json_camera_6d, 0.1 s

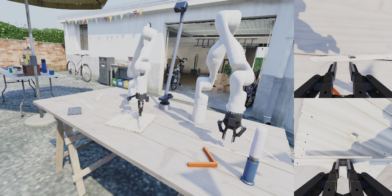R -47 100 1082, -6 96 27, -9 -27 96, 17. L 427 203 815, -6 96 27, 84 20 -50, 32. Camera 466, 6 -96 -27
{"right": {"position": [-0.047, 0.100, 1.082], "rotation": [-0.994, -0.032, -0.106, -0.094, -0.274, 0.957], "gripper": 0.017}, "left": {"position": [0.427, 0.203, 0.815], "rotation": [0.538, -0.198, 0.819, 0.841, 0.198, -0.504], "gripper": 0.032}}

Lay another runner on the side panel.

{"right": {"position": [-0.023, 0.104, 1.072], "rotation": [-0.993, -0.087, 0.084, 0.104, -0.263, 0.959], "gripper": 0.000}, "left": {"position": [0.448, 0.208, 0.803], "rotation": [0.490, -0.206, 0.847, 0.870, 0.184, -0.458], "gripper": 0.032}}
